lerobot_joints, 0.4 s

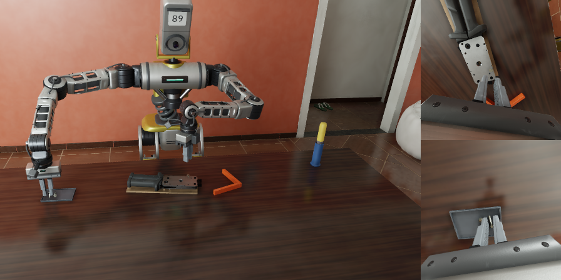R joints 90 69 -116 70 99 -65 -5, 435 -520 28, 0 0 -100, 6 -100 0, 12. L joints 78 18 -82 99 79 -96 -51, 406 17 125, 0 0 -100, -76 65 0, 15. Torso joints 370. Base. Camera 1651 -191 823, -87 21 -44, 21 98 5
{"right_j1.pos": 89.7, "right_j2.pos": 69.1, "right_j3.pos": -116.1, "right_j4.pos": 69.9, "right_j5.pos": 99.3, "right_j6.pos": -65.2, "right_j7.pos": -4.9, "right_grip.pos": 11, "left_j1.pos": 77.8, "left_j2.pos": 17.9, "left_j3.pos": -81.6, "left_j4.pos": 98.7, "left_j5.pos": 79.0, "left_j6.pos": -96.0, "left_j7.pos": -51.3, "left_grip.pos": 14, "t1.pos": 370.2, "forward.pos": 0.0, "left.pos": 0.0, "turn_left.pos": 0.0}

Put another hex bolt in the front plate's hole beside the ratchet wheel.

{"right_j1.pos": 88.0, "right_j2.pos": 68.2, "right_j3.pos": -115.9, "right_j4.pos": 68.5, "right_j5.pos": 100.4, "right_j6.pos": -64.1, "right_j7.pos": -5.6, "right_grip.pos": 11, "left_j1.pos": 77.8, "left_j2.pos": 17.9, "left_j3.pos": -81.6, "left_j4.pos": 98.7, "left_j5.pos": 79.0, "left_j6.pos": -96.0, "left_j7.pos": -51.2, "left_grip.pos": 14, "t1.pos": 370.2, "forward.pos": 0.1, "left.pos": 0.0, "turn_left.pos": 0.0}
